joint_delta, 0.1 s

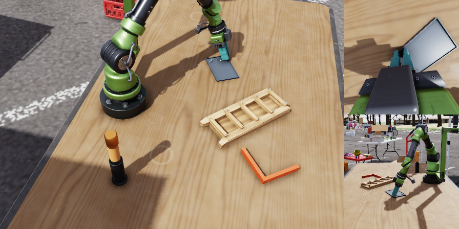R joints -53 37 2 103 -47 39 78, 328 349 24, 37 -2 -93, -6 -100 0, 13. Camera 374 -795 888, -16 65 -74, 97 24 1

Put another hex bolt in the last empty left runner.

R499501497506498491506500
